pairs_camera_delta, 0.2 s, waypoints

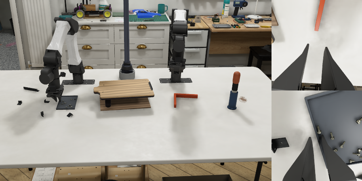R -418 50 1746, 1 92 39, 100 0 0, 17. L 211 -79 1681, -3 96 28, 99 6 -10, 27. Camera 835, 0 -90 -44

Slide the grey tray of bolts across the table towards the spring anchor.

R: position x=+1 y=+0 z=+0 rotation rx=+0.0 ry=+0.2 rz=-0.2 grip=+1 | L: position x=-23 y=+3 z=+5 rotation rx=+1.8 ry=-0.4 rz=+0.3 grip=-4
